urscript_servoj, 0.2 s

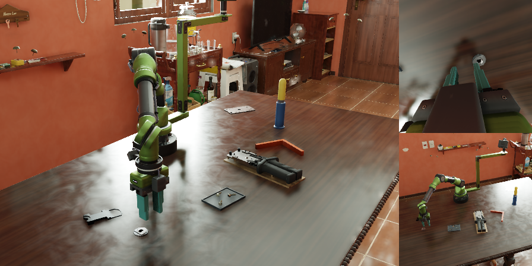R joints 55 50 8 70 -26 72 -59, 342 -411 49, 0 1 -100, -12 -99 -1, 39. Camera 1021 -1156 658, -54 76 -36, 82 58 1
servoj([0.9552, 0.8687, 0.1328, 1.2236, -0.4589, 1.2513, -1.0376])
rq_move(149)

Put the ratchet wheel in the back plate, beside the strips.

servoj([0.9539, 0.9270, 0.0924, 1.1121, -0.4503, 1.2994, -1.1024])
rq_move(157)
